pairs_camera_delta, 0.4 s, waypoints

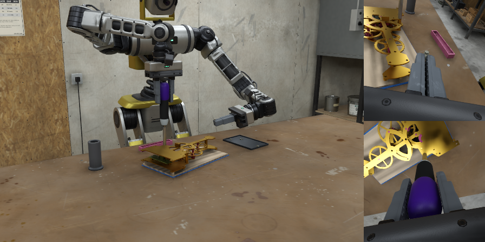R -57 -71 1211, 1 97 24, -89 12 -44, 34. L 130 5 1377, -93 28 -23, -30 -24 92, 2. Base. Camera 450, -1 -97 -25

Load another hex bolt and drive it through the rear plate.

R: position x=-1 y=-4 z=-1 rotation rx=+0.1 ry=+0.0 rz=-0.1 grip=-34 | L: position x=+0 y=+0 z=-1 rotation rx=+0.1 ry=+0.0 rz=+0.0 grip=+2 | base forward=+0 left=+0 turn_left=+0.0
